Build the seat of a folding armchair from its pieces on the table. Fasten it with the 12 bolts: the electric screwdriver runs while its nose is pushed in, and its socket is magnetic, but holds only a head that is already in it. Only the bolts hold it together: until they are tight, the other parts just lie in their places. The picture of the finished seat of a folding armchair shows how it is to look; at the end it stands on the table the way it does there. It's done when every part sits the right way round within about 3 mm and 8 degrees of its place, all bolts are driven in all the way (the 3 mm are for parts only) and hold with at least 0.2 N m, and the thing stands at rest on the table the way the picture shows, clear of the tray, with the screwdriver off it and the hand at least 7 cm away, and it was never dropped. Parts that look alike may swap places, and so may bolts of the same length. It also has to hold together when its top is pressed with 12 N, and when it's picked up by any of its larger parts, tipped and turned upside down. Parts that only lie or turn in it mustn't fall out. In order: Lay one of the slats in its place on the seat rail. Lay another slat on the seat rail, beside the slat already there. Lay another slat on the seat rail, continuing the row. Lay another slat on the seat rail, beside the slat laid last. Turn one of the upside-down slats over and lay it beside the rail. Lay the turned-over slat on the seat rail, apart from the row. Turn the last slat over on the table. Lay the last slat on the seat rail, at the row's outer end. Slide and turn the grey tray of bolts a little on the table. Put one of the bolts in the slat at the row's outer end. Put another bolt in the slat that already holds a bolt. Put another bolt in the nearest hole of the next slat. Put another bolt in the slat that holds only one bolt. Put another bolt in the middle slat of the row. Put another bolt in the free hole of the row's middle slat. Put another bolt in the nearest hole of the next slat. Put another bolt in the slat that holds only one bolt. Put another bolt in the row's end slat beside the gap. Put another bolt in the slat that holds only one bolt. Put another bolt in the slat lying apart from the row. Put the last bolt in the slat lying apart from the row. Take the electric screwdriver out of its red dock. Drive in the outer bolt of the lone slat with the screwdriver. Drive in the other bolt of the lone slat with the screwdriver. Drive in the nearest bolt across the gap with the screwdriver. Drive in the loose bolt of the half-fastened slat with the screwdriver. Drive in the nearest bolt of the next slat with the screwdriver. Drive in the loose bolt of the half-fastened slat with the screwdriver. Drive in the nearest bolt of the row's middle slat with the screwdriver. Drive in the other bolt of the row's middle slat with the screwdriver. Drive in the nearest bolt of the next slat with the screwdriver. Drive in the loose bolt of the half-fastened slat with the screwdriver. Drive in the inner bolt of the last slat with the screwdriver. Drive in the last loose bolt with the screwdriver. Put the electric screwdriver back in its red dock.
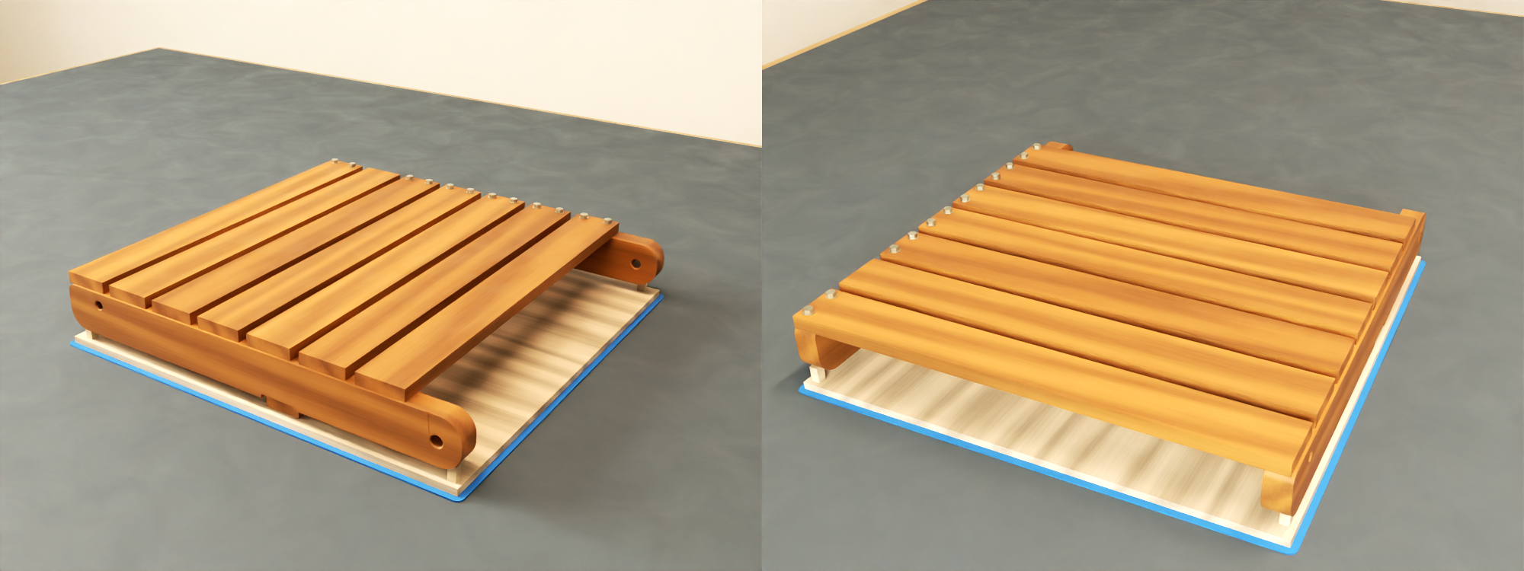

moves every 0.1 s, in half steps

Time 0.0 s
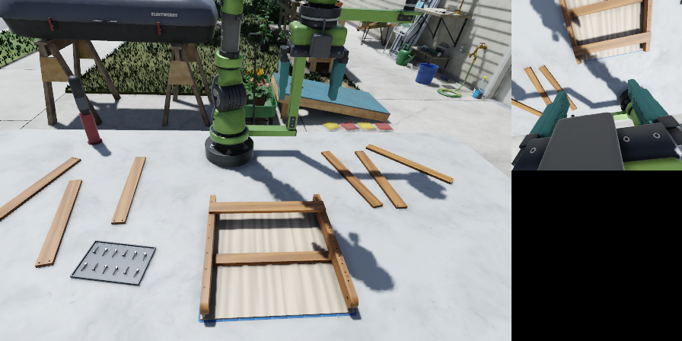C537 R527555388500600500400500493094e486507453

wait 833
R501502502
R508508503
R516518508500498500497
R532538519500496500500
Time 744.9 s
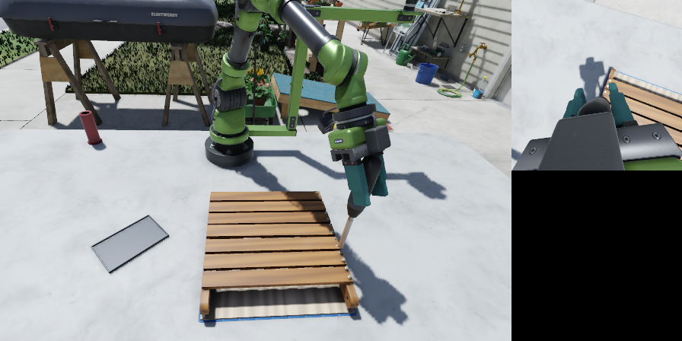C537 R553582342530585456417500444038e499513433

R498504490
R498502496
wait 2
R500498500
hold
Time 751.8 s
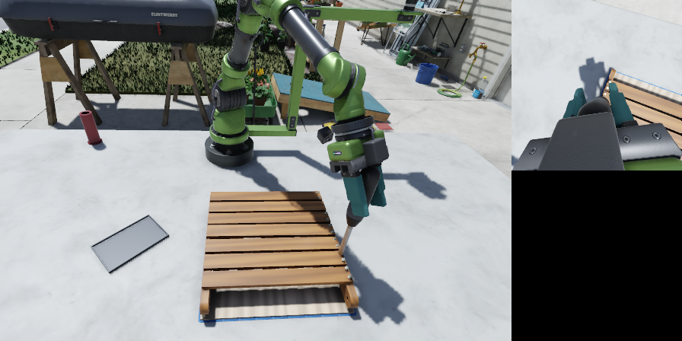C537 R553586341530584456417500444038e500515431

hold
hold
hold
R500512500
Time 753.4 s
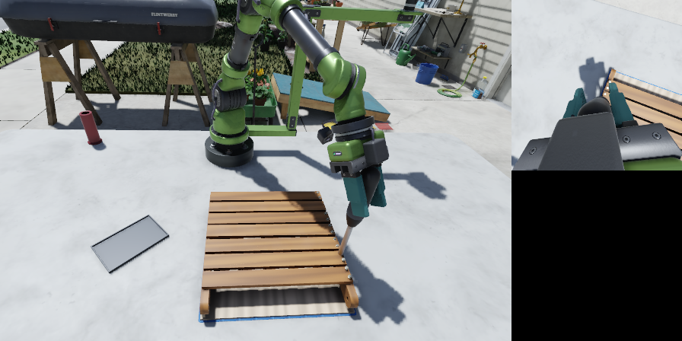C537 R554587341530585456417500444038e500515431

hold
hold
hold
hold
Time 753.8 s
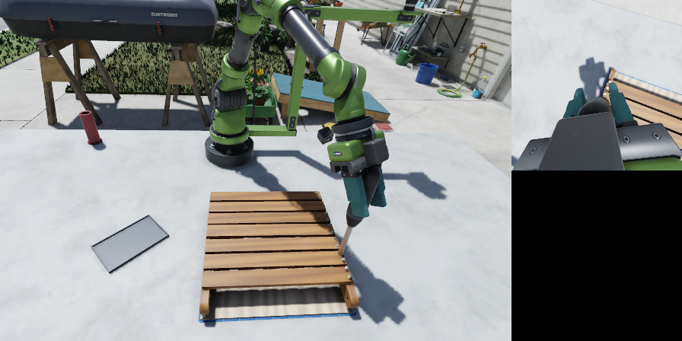C537 R554587341530585456417500444038e500515431

hold
hold
hold
R500506500
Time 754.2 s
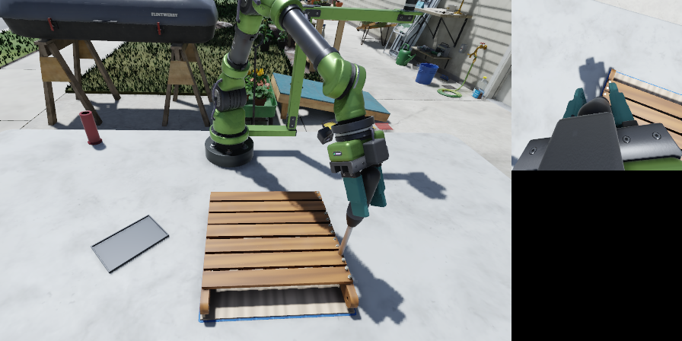C537 R554587341530585456417500444038e500515431

R500494500
R498482496
R499472487
R500468480
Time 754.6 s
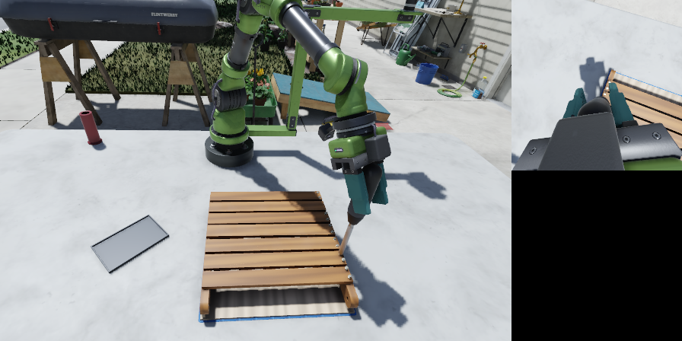C537 R553583340530585456417500444038e500515431

R501490478
R501504482
hold
R499498498
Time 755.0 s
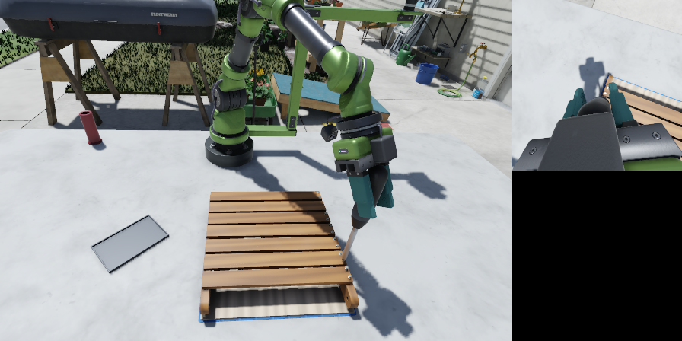C537 R554583336530585456417500444038e501516428

hold
hold
hold
hold
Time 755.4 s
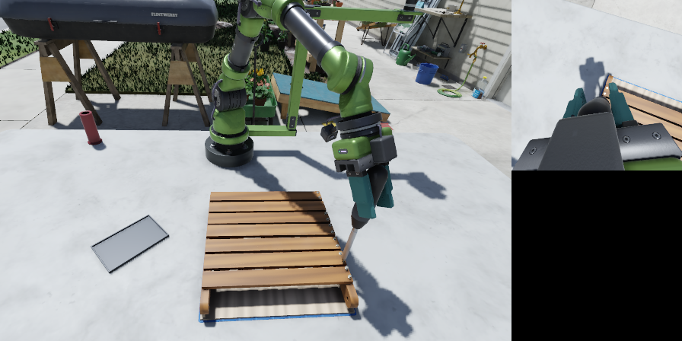C537 R554583336530584456417500444038e500516428

hold
hold
hold
hold
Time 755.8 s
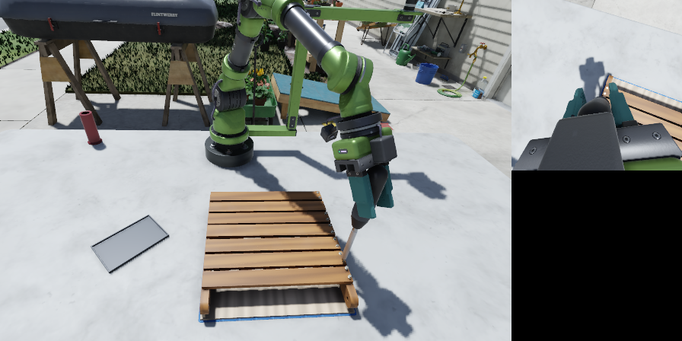C537 R554583336530584456417500444038e500516428

hold
hold
hold
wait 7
R500500500
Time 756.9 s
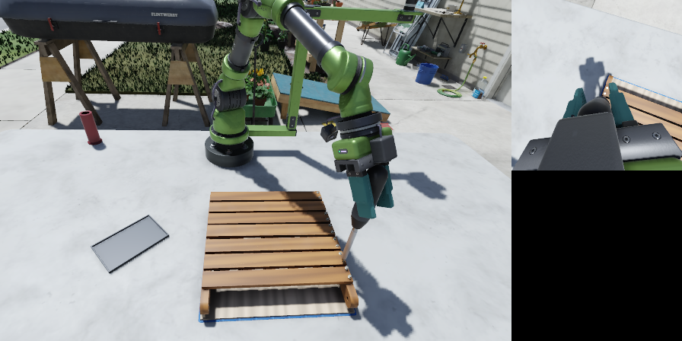C537 R554583336530584456417500444038e500516428

R500504500
R498508501
R498512501
R500516500
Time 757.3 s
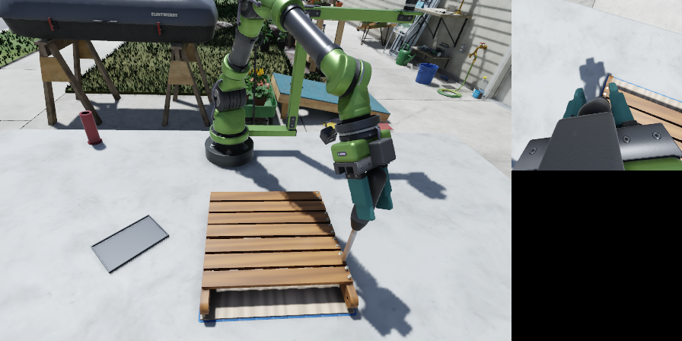C537 R554584336530584456417500444038e500516428

R500520500
R500518500
R500516500
hold
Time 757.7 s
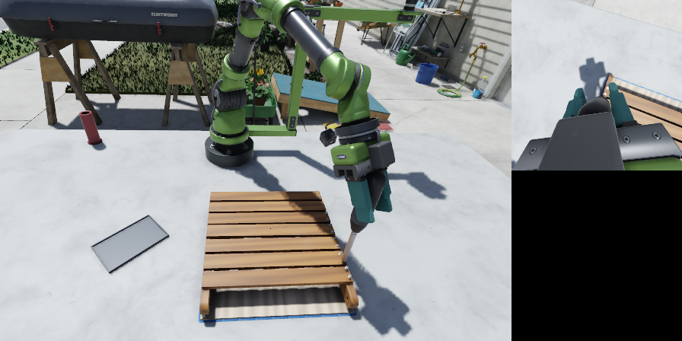C537 R554585336530584456417500444038e501516428

R498514501
hold
hold
hold
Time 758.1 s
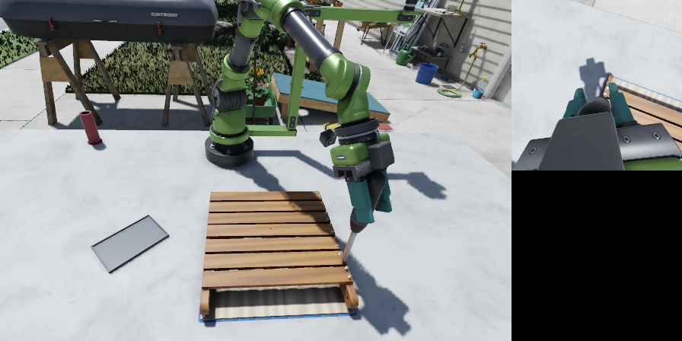C537 R554585336530584456417500444038e501516428

hold
R500514500
hold
hold
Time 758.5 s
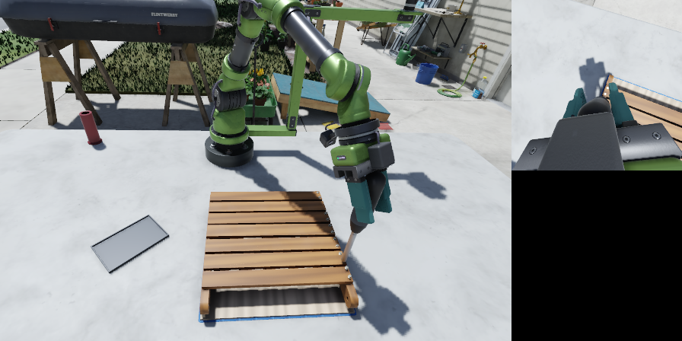C537 R554585336530584456417500444038e501516427

hold
hold
hold
hold
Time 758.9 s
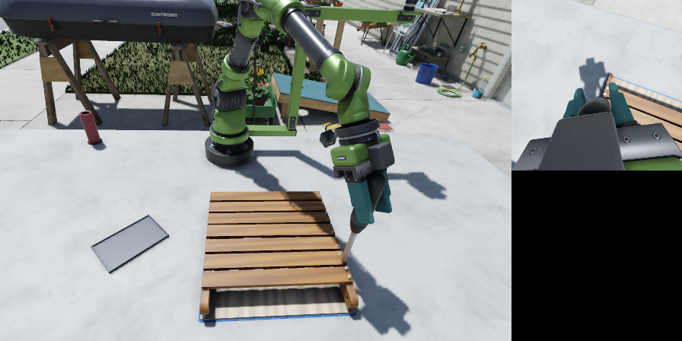C537 R554586336530584456417500444038e501516427

hold
hold
hold
hold
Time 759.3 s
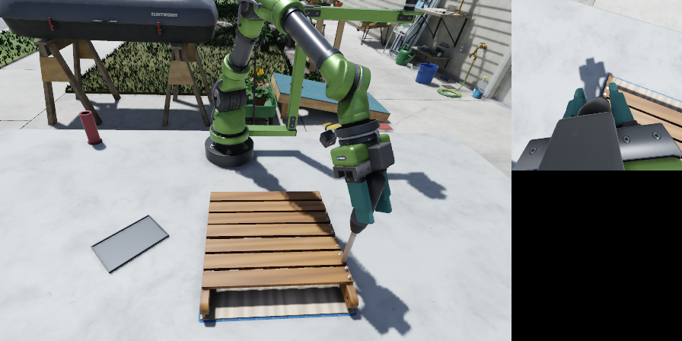C537 R554586336530584456417500444038e501516427

R500514500
hold
hold
R498512501
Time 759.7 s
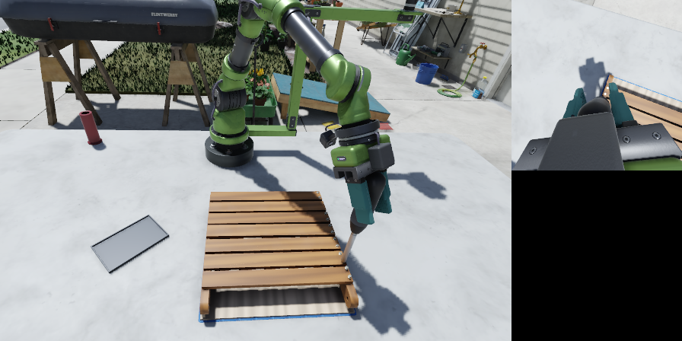C537 R554586336530584456417500444038e501516427

hold
hold
hold
hold
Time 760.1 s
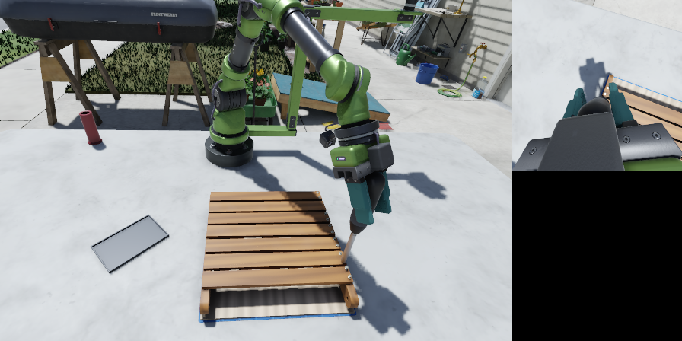C537 R554586336530584456417500444038e501516427

R500512500
hold
hold
R498512501
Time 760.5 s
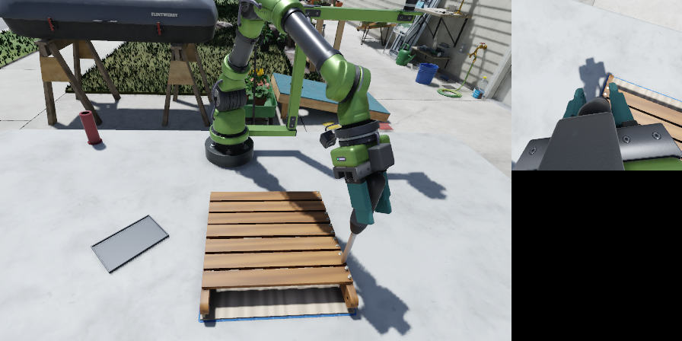C537 R554586336530584456417500444038e501516427

hold
hold
R500512500
hold
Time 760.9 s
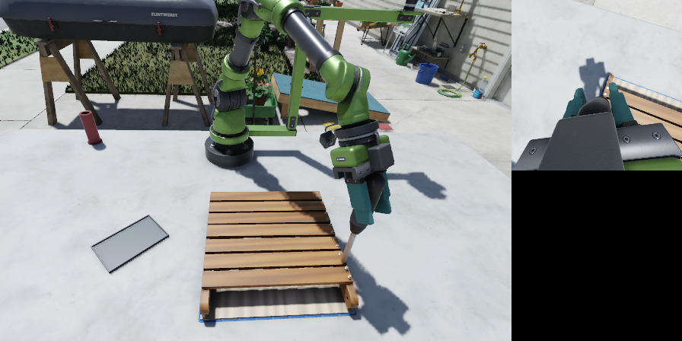C537 R554586336530584456417500444038e501516427

hold
hold
hold
R498512501
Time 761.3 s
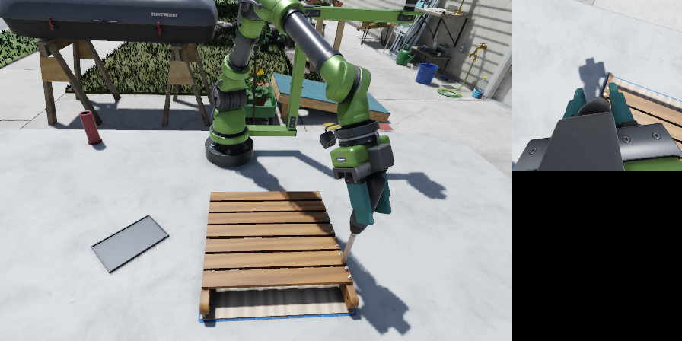C537 R554586336530584456417500444038e501517427

hold
R500512500
R500512500
hold
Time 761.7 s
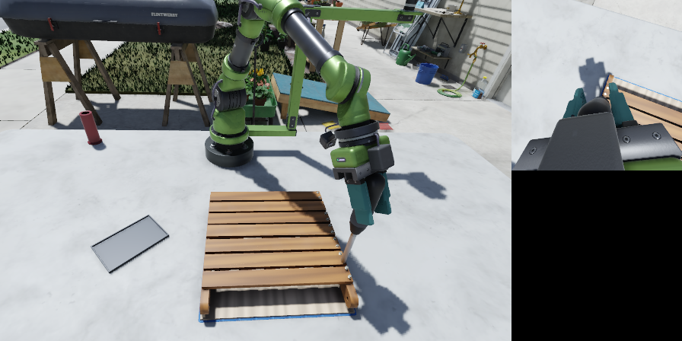C537 R554586336530584456417500444038e501517427

hold
hold
hold
hold
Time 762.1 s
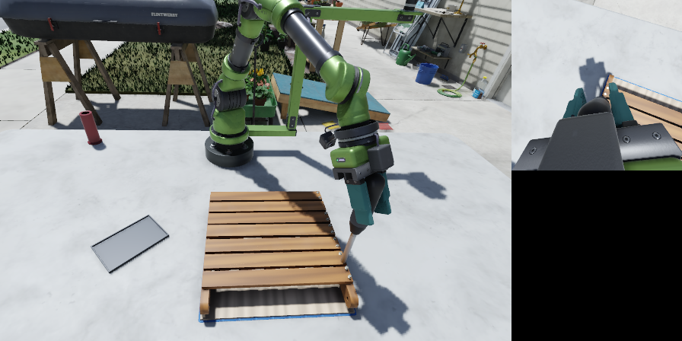C537 R554586336530584456417500444038e501517427

hold
hold
hold
hold
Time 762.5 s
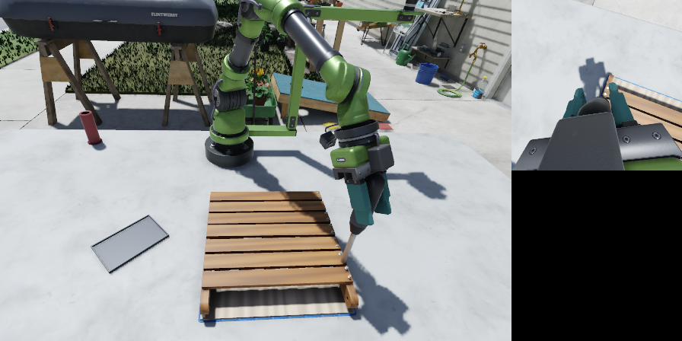C537 R554586336530584456417500444038e501517427

hold
hold
hold
hold
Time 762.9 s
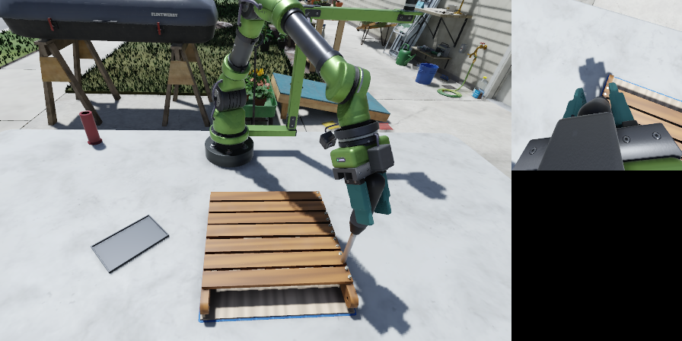C537 R554586336530584456417500444038e501517427

hold
hold
hold
hold
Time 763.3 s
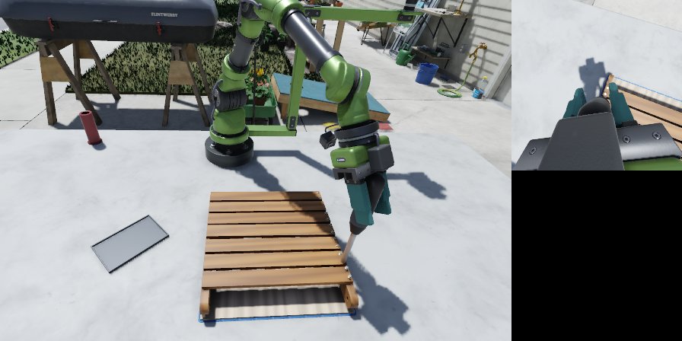C537 R554586336530584456417500444038e501517427

hold
hold
hold
hold
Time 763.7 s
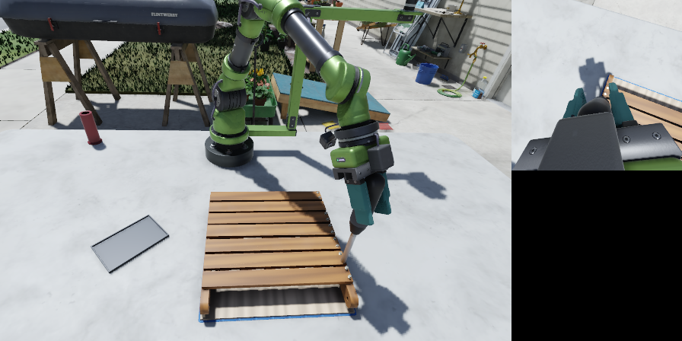C537 R554586336530584456417500444038e501517427

hold
hold
hold
hold
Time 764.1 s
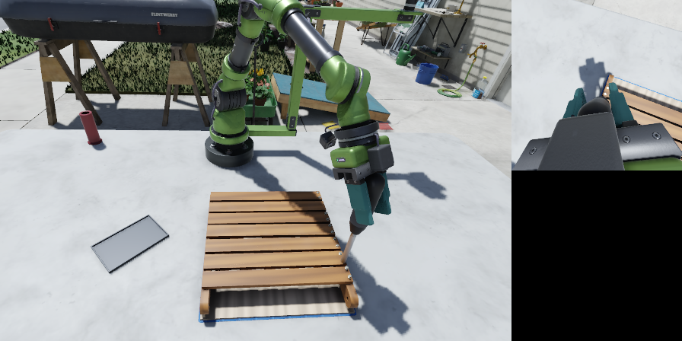C537 R554586336530584456417500444038e501517427

hold
hold
hold
hold
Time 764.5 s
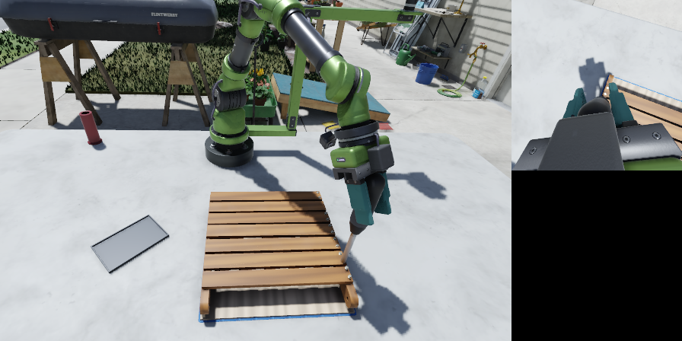C537 R554586336530584456417500444038e501517427

hold
hold
hold
hold
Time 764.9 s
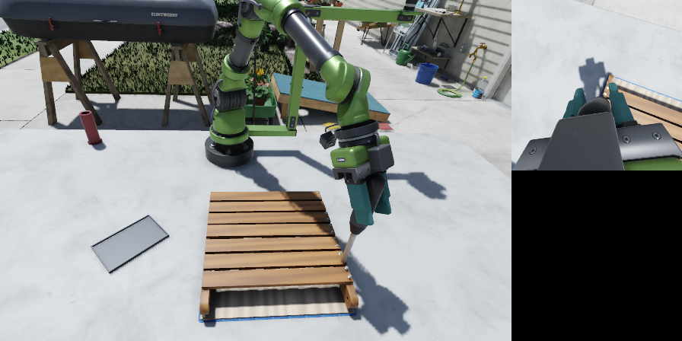C537 R554586336530584456417500444038e501517427

hold
hold
hold
hold
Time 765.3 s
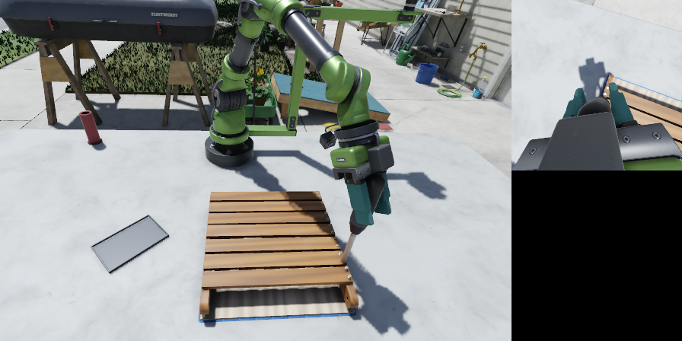C537 R554586336530584456417500444038e501517427

hold
hold
hold
hold
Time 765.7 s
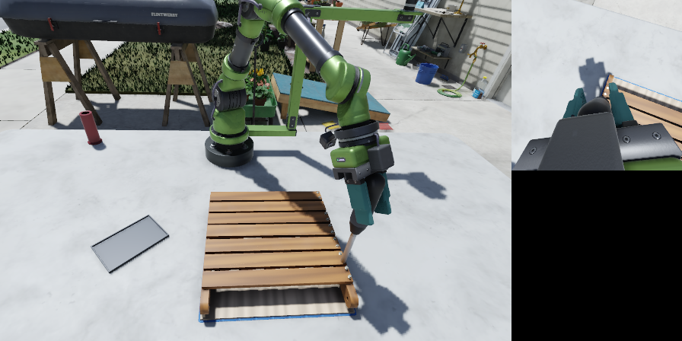C537 R554586336530584456417500444038e501517427

hold
hold
hold
hold
